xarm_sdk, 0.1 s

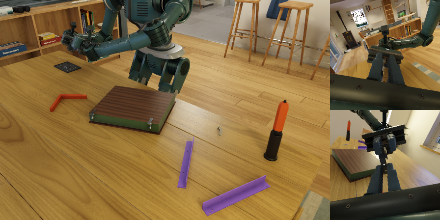R 406 -117 207, 34 94 0, 81 -30 50, 11. L 396 -103 252, -34 -94 0, -82 29 -50, 14. Base. Camera 1113 1070 661, -64 -56 -52, -66 75 0
right.set_servo_cartesian([405.7, -116.7, 207.4, 90.0, -60.0, 159.9])
right.set_gripper_position(85)
left.set_servo_cartesian([395.7, -103.1, 251.7, -90.2, -60.1, 160.5])
left.set_gripper_position(110)
base.move(0.0, 0.0, 0.0)

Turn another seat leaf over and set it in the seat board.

right.set_servo_cartesian([405.7, -116.7, 207.3, 90.0, -60.0, 159.9])
right.set_gripper_position(1)
left.set_servo_cartesian([395.7, -102.9, 251.6, -90.2, -60.1, 160.5])
left.set_gripper_position(2)
base.move(-0.1, 0.0, 0.0)
